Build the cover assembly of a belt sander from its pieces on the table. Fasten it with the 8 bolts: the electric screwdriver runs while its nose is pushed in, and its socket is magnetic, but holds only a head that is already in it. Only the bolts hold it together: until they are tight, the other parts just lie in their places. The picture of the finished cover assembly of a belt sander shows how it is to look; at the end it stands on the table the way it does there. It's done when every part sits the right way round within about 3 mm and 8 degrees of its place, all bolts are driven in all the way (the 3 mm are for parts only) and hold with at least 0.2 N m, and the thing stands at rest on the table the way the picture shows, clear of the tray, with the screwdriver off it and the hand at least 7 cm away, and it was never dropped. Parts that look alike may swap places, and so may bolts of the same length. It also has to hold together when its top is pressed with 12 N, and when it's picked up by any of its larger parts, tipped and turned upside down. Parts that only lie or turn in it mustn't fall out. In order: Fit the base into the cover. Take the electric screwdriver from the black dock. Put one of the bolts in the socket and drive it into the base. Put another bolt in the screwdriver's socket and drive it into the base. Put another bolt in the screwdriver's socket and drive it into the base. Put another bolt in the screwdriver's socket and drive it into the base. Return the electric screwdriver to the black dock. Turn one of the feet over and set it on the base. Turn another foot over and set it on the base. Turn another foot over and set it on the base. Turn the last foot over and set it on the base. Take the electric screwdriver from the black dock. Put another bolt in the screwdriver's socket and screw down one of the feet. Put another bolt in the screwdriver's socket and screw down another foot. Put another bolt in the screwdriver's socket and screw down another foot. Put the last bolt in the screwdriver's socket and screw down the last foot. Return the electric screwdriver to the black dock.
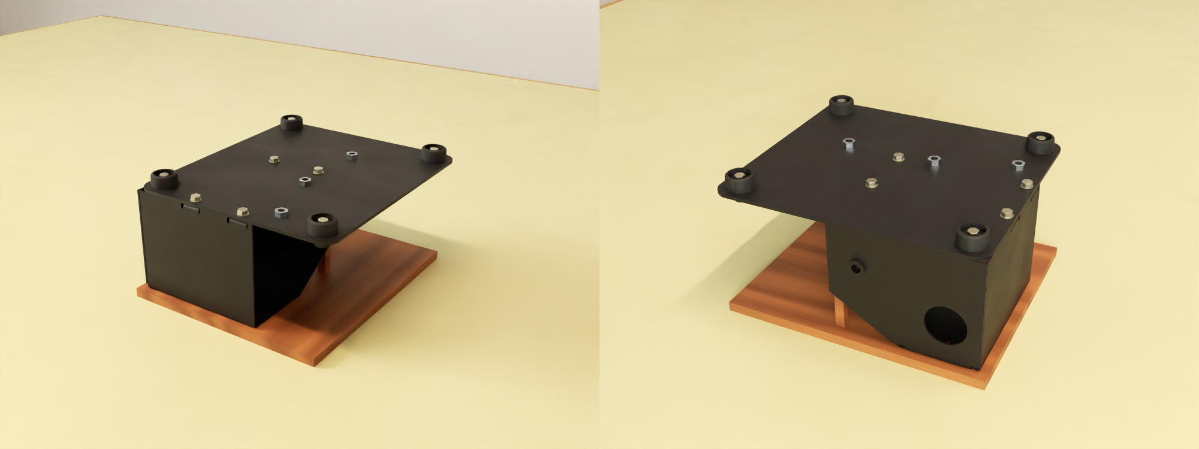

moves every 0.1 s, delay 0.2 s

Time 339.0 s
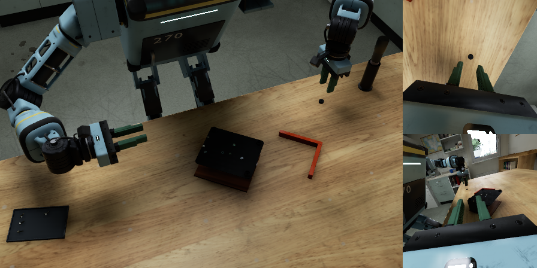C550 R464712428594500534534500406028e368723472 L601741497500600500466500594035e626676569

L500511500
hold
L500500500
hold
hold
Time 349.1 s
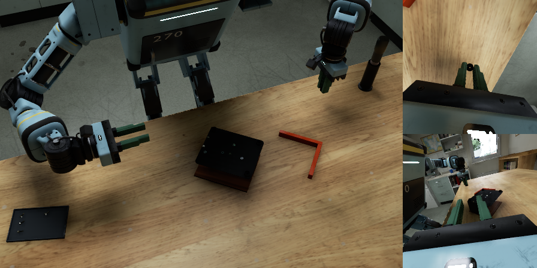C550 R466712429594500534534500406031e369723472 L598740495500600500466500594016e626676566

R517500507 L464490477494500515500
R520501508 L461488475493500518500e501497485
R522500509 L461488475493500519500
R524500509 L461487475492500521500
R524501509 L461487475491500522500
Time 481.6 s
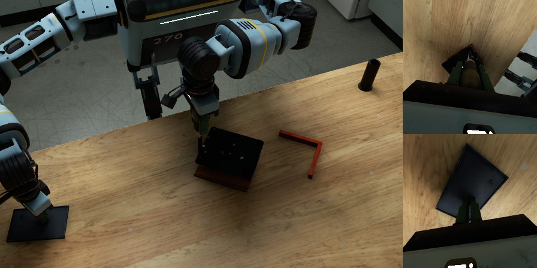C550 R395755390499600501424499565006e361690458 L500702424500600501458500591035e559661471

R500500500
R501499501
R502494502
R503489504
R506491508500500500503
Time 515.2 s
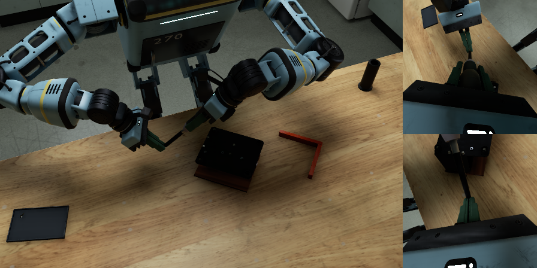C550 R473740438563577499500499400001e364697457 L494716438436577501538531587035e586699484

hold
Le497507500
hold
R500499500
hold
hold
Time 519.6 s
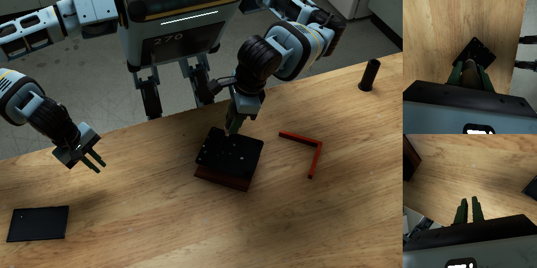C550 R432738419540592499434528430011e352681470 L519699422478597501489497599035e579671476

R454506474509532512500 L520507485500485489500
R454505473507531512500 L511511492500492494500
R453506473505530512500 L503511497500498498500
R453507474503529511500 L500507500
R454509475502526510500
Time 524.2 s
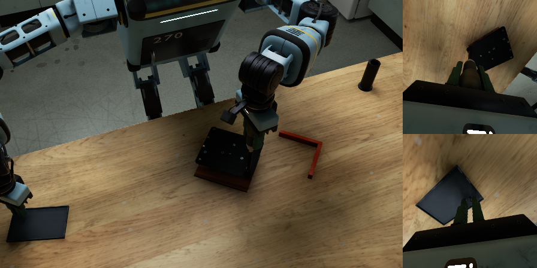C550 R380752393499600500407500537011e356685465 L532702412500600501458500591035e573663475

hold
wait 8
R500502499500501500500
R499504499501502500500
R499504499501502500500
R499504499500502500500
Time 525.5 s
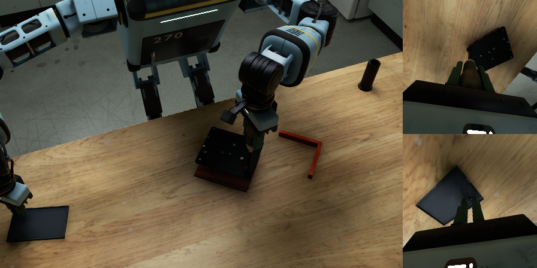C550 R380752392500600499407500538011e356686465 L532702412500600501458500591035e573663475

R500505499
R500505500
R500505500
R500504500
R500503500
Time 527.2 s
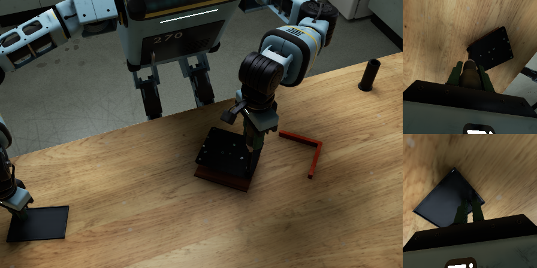C550 R380756392500600500408500540011e356687464 L532702412500600501458500591035e573663475

hold
hold
R500500500500500500489
hold
hold
hold
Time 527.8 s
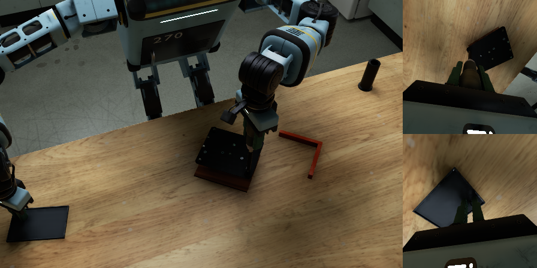C550 R380756392500600500408500540007e356687464 L532702412500600501458500591035e573663475

R500499500
R501497498
R503496495
R505499494
R505502494500500501514
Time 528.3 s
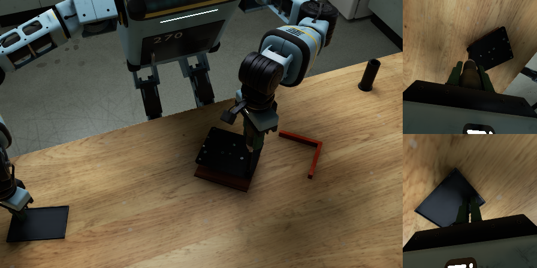C550 R380755391500600500408500540006e357687464 L532702412500600501458500591035e573663475

R503502496500500500508
R501500498
R500495500
R500491502
R501492505
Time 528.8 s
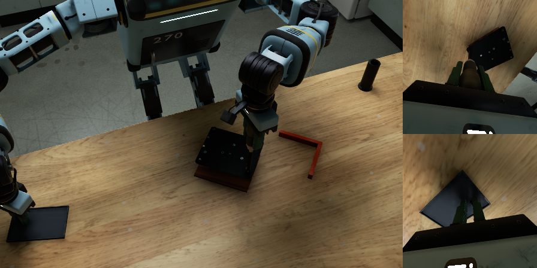C550 R382755389499600500408499540014e359689462 L532702412500600501458500591035e573663475

R503495508
R503498507500500500503
hold
hold
R500500500501500500495
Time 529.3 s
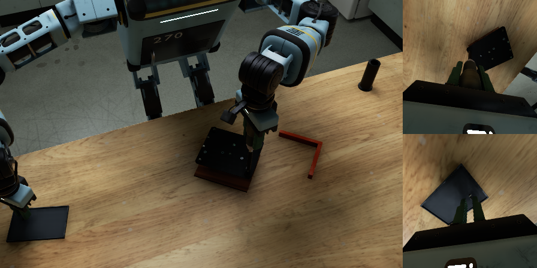C550 R383752392499600500408499540017e357687463 L532702412500600501458500591035e573663475

hold
hold
hold
hold
hold
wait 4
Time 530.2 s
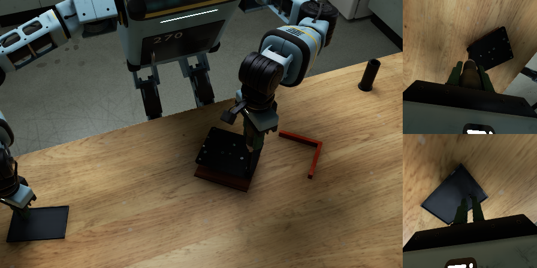C550 R383752392499600501408499540012e357687463 L532702412500600501458500591035e573663475

hold
hold
hold
hold
hold
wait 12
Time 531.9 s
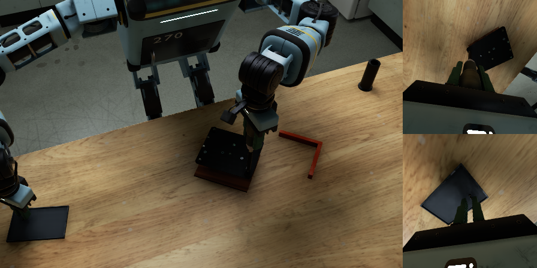C550 R383752392499600501408499540012e357687463 L532702412500600501458500591035e573663475

hold
hold
hold
hold
hold
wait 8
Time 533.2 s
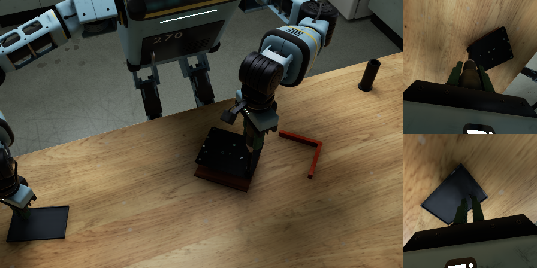C550 R383752392499600501408499540012e357687463 L532702412500600501458500591035e573663475

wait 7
R500500500500500500497
R500501501499502500506
R500503501499504500500
R500505502500505500500
R501505502500505500500
R501505501500504500500
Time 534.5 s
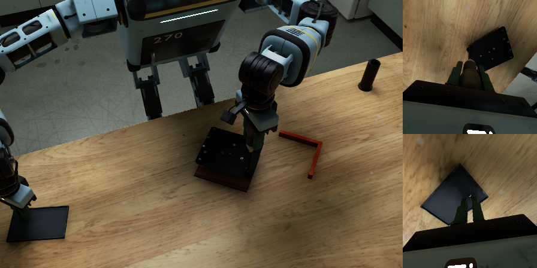C550 R383752392499600500410499543012e357687464 L532702412500600501458500591035e573663475

R500504501
R500504500
R500504500
R500504500
R500503500
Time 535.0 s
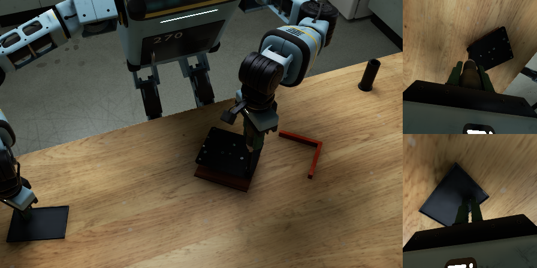C550 R383755392499600500412499548008e357687464 L532702412500600501458500591035e573663475

R500500500
hold
hold
hold
hold
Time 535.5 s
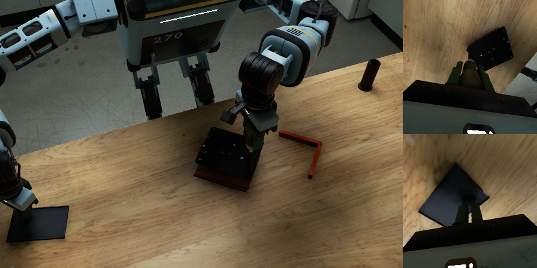C550 R383756392499600500412499548008e357688464 L532702412500600501458500591035e573663475

hold
R500500500500500500492
hold
hold
hold
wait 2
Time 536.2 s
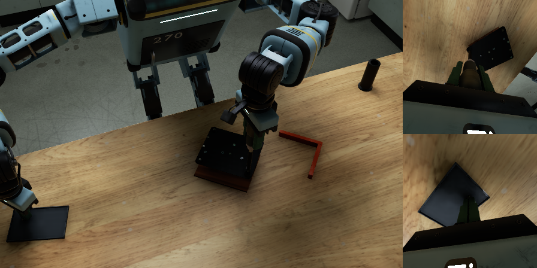C550 R383756392499600500412499548002e357688464 L532702412500600501458500591035e573663475

hold
hold
hold
hold
hold
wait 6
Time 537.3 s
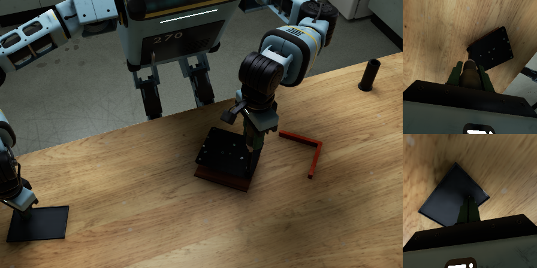C550 R383756392499600500412499548001e357688464 L532702412500600501458500591035e573663475

hold
hold
hold
hold
hold
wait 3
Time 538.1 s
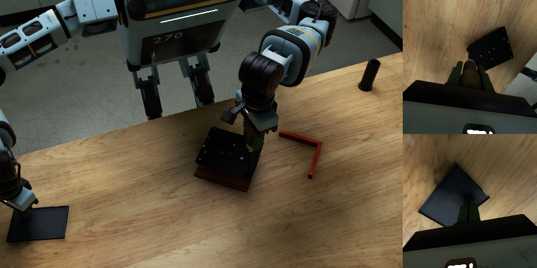C550 R383756392499600500412499548002e357688464 L532702412500600501458500591035e573663475

hold
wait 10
L499500500
L499501500
L499502500
L500502500
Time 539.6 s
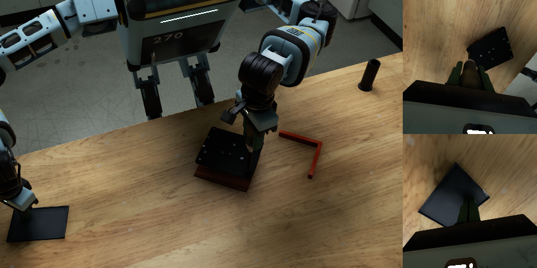C550 R383756392499600500412499548002e357688464 L531703412500600501458500591035e573663475

L500502500
L500501500
L500501500
L500502500
L500502500
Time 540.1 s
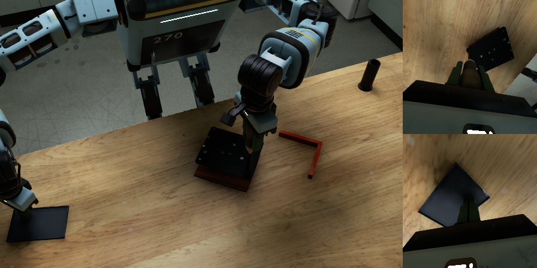C550 R383756392499600500412499548002e357688464 L531704412500600501458500591035e573664475

L500501500
L500501500
L500502500
L500502501
L500502501
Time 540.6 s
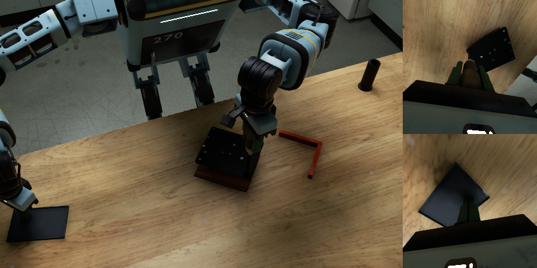C550 R383756392499600500412499548002e357688464 L531705412500600501458500591035e574665475

L500501500
L500499500
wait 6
L499500500
hold
L499501500
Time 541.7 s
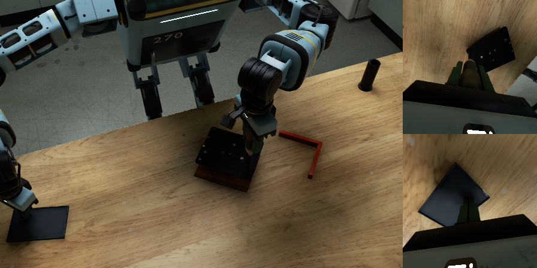C550 R383756392499600500412499548002e357688464 L531706412500600501458500591035e574665475

L500501500
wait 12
L500499499
L500498499
hold
L500500500
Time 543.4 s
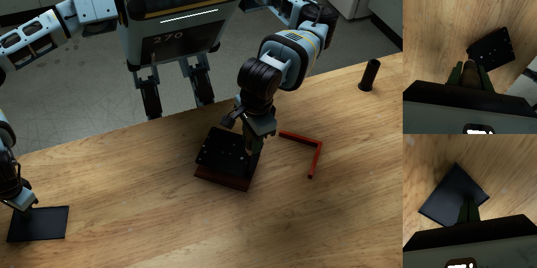C550 R383756392499600500412499548002e357688464 L531706412500600501458499591035e574665475

hold
L500500500
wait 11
L500499500
L500498500
L500500500
L500501500
hold
hold
hold
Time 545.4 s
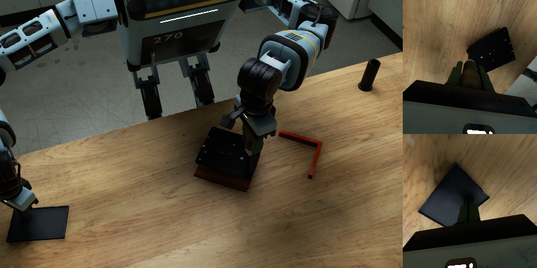C550 R383756392499600500412499548001e357688464 L531706412500600500458500591035e574665475

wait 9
L500500500
L500498499
L500499499
L500501500
hold
L500501500
hold
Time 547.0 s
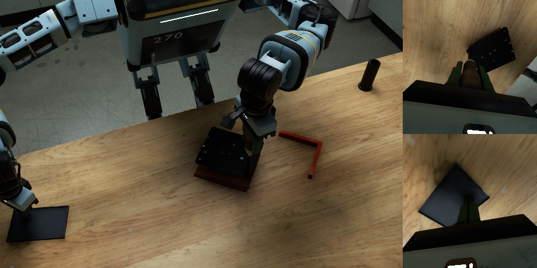C550 R383756392499600500412499548002e357688464 L531706412500600500458500591035e573665475

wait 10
L499499500
L499498500
L500499500
L500500500
L500501500
hold
hold
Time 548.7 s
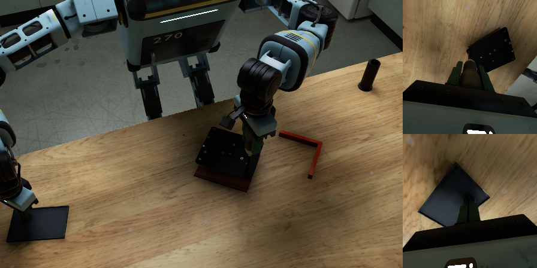C550 R383756392499600500412499548002e357688464 L531706412500600501458500591035e573665475

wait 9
L500500500
L501498500
hold
L501500500
hold
hold
L500500501
hold
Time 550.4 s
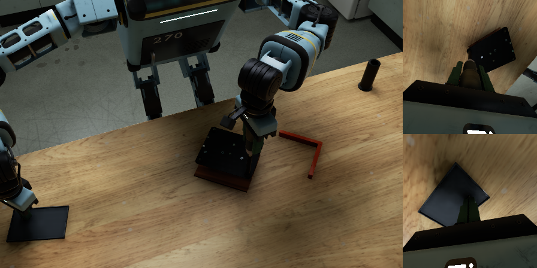C550 R383756392499600500412499548002e357688464 L531706412500600500458500591035e574665475

hold
L500500500
hold
hold
hold
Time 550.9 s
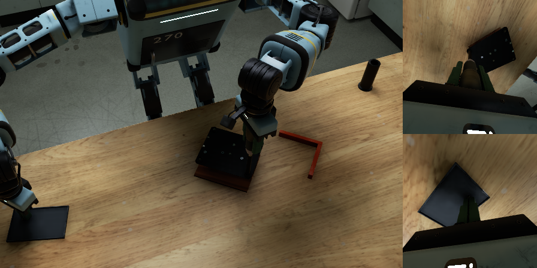C550 R383756392499600500412499548002e357688464 L531706412500600500458500591035e574665475

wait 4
L500502500
L500504500
L500505500
hold
L500504499
L500505500
L500505500
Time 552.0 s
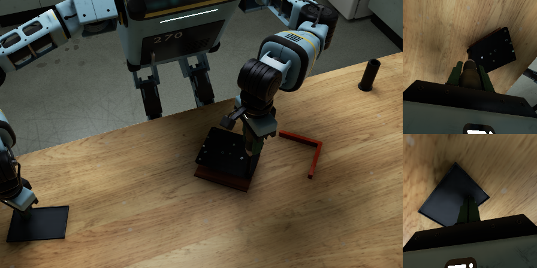C550 R383756392499600500412499548002e357688464 L531707412500600500458500591035e574666475

L500505500
hold
L500505500
hold
L500506500
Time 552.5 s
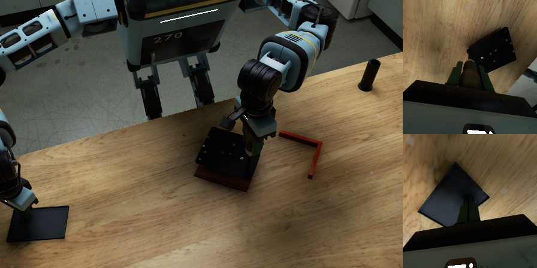C550 R383756392499600500412499548002e357688464 L531707412500600500458500591035e574666475

hold
hold
hold
hold
hold
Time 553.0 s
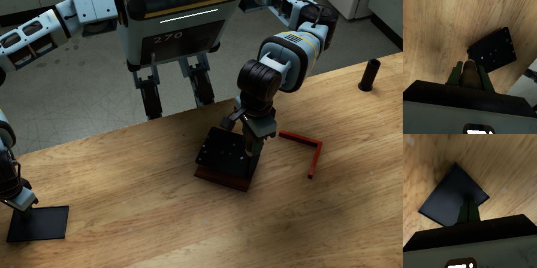C550 R383756392499600500412499548002e357688464 L531707412500600500458500591035e574666475

L500506499
hold
hold
L500505500
hold
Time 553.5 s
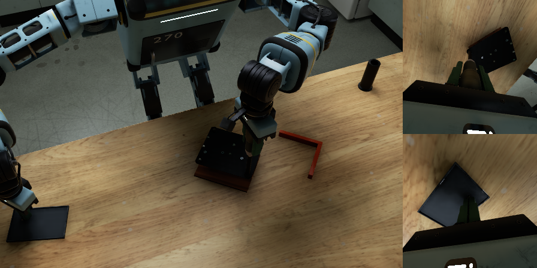C550 R383756393499600500412499548002e357688464 L531708412500600500458500591035e574666475

hold
hold
hold
hold
L501505499
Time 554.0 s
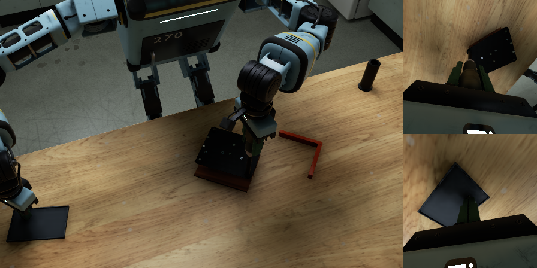C550 R383756392499600500412499548002e357688464 L531708412500600500458500591035e574666475

hold
L500506499
hold
hold
hold
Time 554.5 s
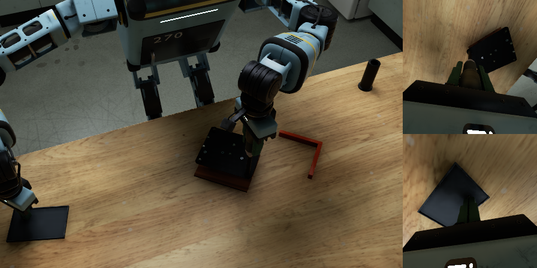C550 R383756393499600500412499548002e357688464 L531708412500600501458500591035e574666475

hold
hold
L501506500
hold
hold
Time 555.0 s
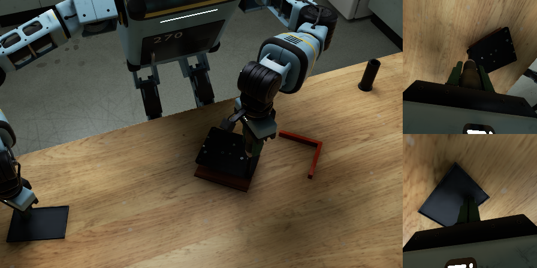C550 R383756393499600500412499548002e357688464 L531708412500600501458500591035e574666475

hold
hold
hold
L500506499
hold
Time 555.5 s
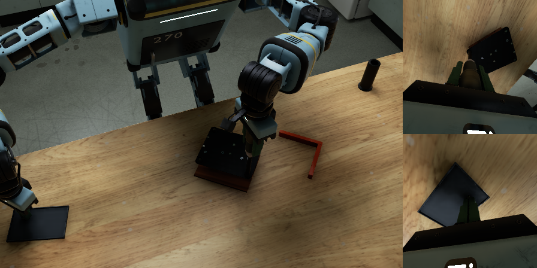C550 R383756392499600500412499548002e357688464 L531708412500600500458500591035e574667475

hold
hold
hold
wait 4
Le501508499
Re500500500
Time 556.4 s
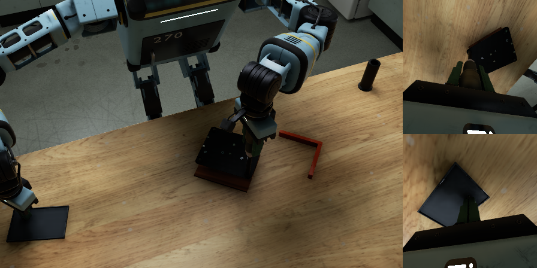C550 R383756393499600500412499548002e357688464 L531708412500600500458500591035e574667475

Le501505500
hold
hold
hold
L501505500
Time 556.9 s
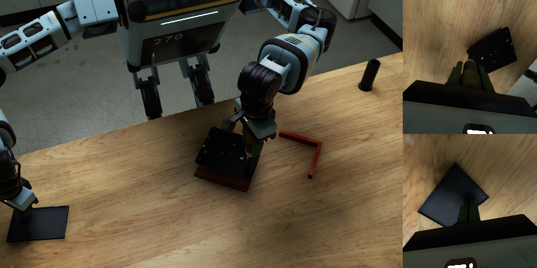C550 R383756393499600500412499548002e357689464 L531708412500600500457500590035e574668474

hold
hold
hold
hold
hold
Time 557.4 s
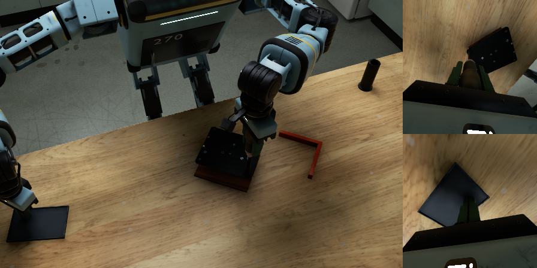C550 R383756392499600500412499548002e357689464 L531708412500600500458500591035e574668474

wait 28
R500496500 L500504499
R500489500 L501503500
R505482502500499500500 L501501500
R513477508500498499500 L501500500500498500500
R524477514500492497500 L501500500500497500500
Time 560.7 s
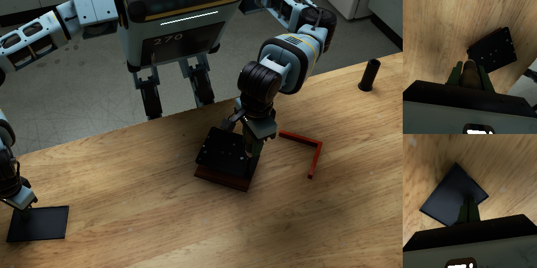C550 R383753393499600500412500548002e356688464 L531708412500600500458500591035e574668474

R534482519500484495500 L500500500500497500500
R541489522500477492500 L500499500
R542493523499474491500 L500498500
R542495523497472490500 L500494500
R544496524495470489500 L500490500500499500500
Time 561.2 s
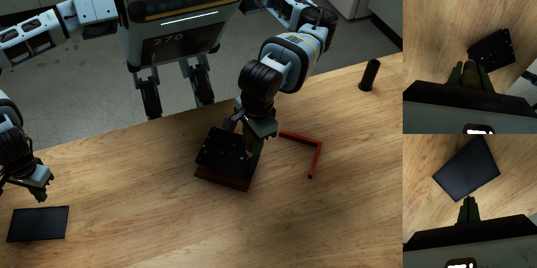C550 R398743400507600500404507527002e354684466 L531707412500600500455500589035e574667474

R544496525494468489500 L499487501
R544496526493468488500 L497488502500498501500
R544496525492468488500 L492490507500494504500
R544496524490468488500 L484492515501487508500
R545495524488468488500 L477495522502481512500
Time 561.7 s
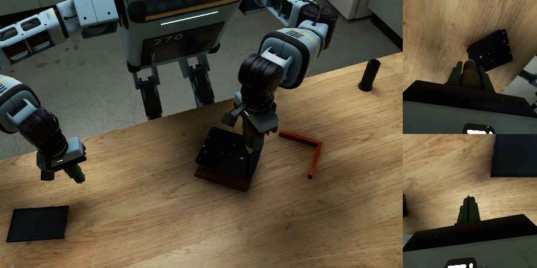C550 R422741413526597499408525469002e353684468 L531703412499600500453499588035e573665475

R544495524487469488500 L472497526503478514500
R544496524486470488500e505506494 L469498529504477516500
R543496523485472488500 L467498531506476517500
R544496524485474489500 L466500531508476517500
R544497523485476490500 L466504529509476517500
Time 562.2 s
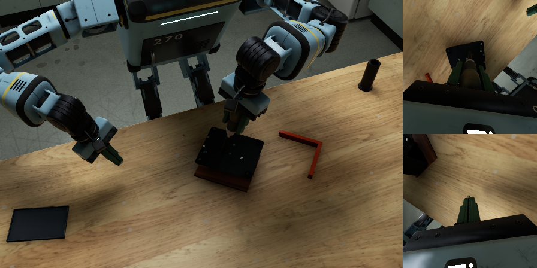C550 R446738425546589500449526418002e355687466 L518701424477597501428483567035e582670478

R540499519485479490500 L471510522510477517500
R533503516486481491500 L477520513511478516500
R524506511490486494500 L481525505512481515500
R516508505495493497500e508510493 L483521500512483514500
R509507501 L486515499509487511500
